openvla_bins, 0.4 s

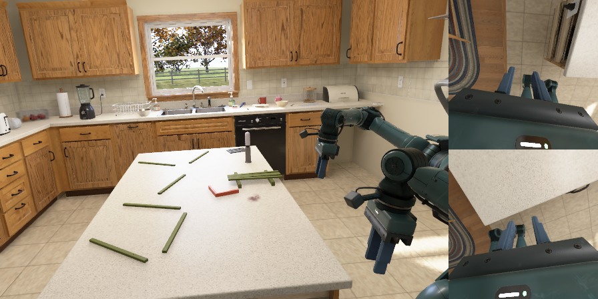R 354 87 1141, -12 95 27, 9 -26 96, 36. L 310 227 632, -12 95 27, 9 -26 96, 36. Base. Camera 662, -5 -96 -26

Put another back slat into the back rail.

128 128 128 128 128 128 83 128 128 128 128 128 128 83 131 168 98
